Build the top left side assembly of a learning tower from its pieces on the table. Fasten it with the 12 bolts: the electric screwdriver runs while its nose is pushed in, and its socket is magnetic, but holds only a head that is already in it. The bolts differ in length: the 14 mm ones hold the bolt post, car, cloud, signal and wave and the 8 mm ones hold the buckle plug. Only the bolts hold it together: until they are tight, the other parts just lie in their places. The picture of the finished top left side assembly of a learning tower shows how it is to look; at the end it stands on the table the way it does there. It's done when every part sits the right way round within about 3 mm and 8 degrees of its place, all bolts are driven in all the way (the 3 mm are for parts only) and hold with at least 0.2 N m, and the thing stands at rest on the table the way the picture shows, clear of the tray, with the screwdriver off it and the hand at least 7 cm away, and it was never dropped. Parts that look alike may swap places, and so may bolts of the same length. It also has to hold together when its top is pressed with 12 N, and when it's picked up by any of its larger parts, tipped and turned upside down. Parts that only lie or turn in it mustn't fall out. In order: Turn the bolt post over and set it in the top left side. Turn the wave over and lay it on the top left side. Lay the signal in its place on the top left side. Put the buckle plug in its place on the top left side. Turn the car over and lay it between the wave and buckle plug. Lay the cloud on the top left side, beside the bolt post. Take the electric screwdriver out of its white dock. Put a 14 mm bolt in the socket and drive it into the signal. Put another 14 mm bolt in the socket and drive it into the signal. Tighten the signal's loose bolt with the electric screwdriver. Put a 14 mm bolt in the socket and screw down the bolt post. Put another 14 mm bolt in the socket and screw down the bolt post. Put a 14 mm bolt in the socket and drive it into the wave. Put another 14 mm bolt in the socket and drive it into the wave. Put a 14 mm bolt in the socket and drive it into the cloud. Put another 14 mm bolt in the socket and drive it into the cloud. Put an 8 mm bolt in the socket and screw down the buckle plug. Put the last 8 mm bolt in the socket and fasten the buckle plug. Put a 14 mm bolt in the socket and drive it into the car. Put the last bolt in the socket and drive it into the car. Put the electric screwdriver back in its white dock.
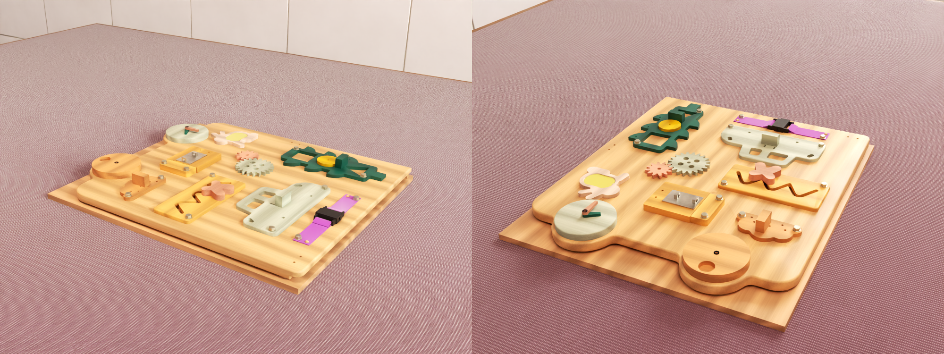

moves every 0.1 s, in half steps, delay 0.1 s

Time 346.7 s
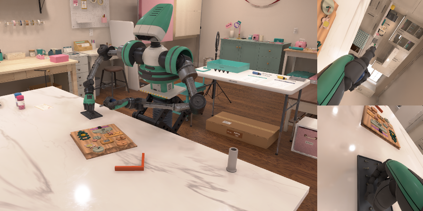C520 R387680699502600495523495403000t518539605i519552607m507544565r490542558l479541553e395590794 L431613602434427486549444567000t566405579i521460577m505461577r489464574l471455575e556634627

R500474500
R502472499t500503499i501497498
R500476500
R500484500
hold
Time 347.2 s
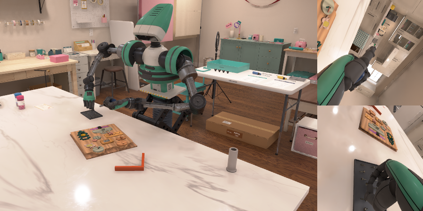C520 R387674699502600495523495403000t518539606i520552608m507544565r490542558l479541553e395584794 L431613602434427486549444567000t566405579i521460577m505461577r489464574l471455575e556634627

R500498500
hold
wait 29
R501498497499502498500
R502496490497506495500t500502499
R504494480496512491500
